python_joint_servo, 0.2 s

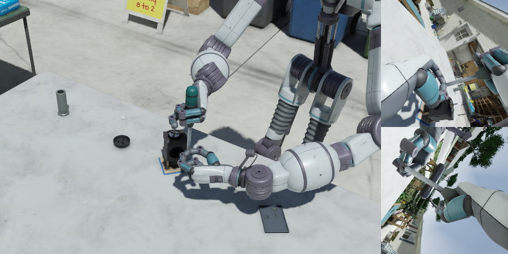R joints 36 16 -42 102 -17 -27 -42, 791 50 324, 98 -18 -1, 18 98 5, 0, tips 47 73 130, 29 47 86, 8 46 85. L joints 35 31 -37 74 131 -41 6, 718 69 169, -16 -99 3, -96 16 21, 0, tips 24 -51 133, 28 -66 135, 9 -55 83. Torso joints 563. Base. Camera 1482 913 1112, -54 -59 -60, -76 64 5
right.servo_j([0.629, 0.288, -0.738, 1.777, -0.304, -0.480, -0.730])
right.gripper.move(0.000)
right.move_thumb(0.047, 0.073, 0.130)
right.move_index(0.029, 0.047, 0.086)
right.move_middle(0.008, 0.046, 0.085)
left.servo_j([0.608, 0.545, -0.652, 1.294, 2.279, -0.719, 0.097])
left.gripper.move(0.000)
left.move_thumb(0.024, -0.051, 0.133)
left.move_index(0.028, -0.066, 0.135)
left.move_middle(0.009, -0.055, 0.083)
torso.move(0.563)
base.move(0.000, 0.000, 0.000)

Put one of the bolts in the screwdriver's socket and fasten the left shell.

right.servo_j([0.635, 0.295, -0.745, 1.780, -0.288, -0.489, -0.731])
right.move_thumb(0.046, 0.077, 0.128)
right.move_index(0.030, 0.057, 0.070)
right.move_middle(0.009, 0.054, 0.074)
left.servo_j([0.610, 0.543, -0.665, 1.276, 2.302, -0.720, 0.073])
left.move_thumb(0.024, -0.053, 0.132)
left.move_index(0.028, -0.064, 0.134)
torso.move(0.564)
